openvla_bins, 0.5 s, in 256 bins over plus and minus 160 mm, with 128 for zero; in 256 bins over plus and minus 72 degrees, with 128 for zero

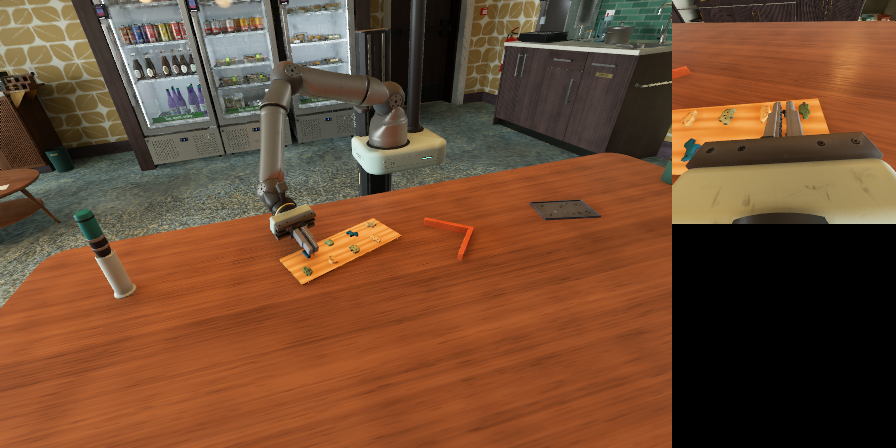R -60 58 819, 55 67 -51, -83 34 -44, 6. Base. Camera 522, -8 -85 -53

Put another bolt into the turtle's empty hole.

124 133 122 128 128 128 8 128 128 128
